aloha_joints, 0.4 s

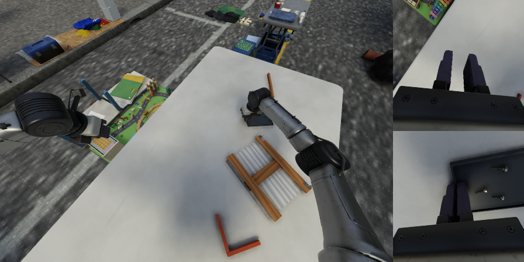R joints 61 31 -65 62 63 -86 22, 644 -292 15, 0 -1 -100, 7 -100 1, 3. L joints 91 72 -85 128 82 -87 56, 433 326 244, 26 0 -97, 0 -100 0, 21. Torso joints 277. Base. Head 0 62. Camera 224 -1 647, 47 0 -88, 0 -100 0
[1.594, 1.258, -1.477, 2.242, 1.433, -1.518, 0.981, 0.22, 1.064, 0.543, -1.130, 1.076, 1.106, -1.506, 0.384, 0.03, 0.277, 0.000, 0.000, 0.000, -0.001, 1.083]

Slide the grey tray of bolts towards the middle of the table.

[1.595, 1.263, -1.476, 2.241, 1.434, -1.519, 0.975, 0.22, 1.059, 0.496, -1.129, 1.095, 1.097, -1.514, 0.444, 0.00, 0.277, 0.000, 0.000, 0.000, -0.004, 1.082]
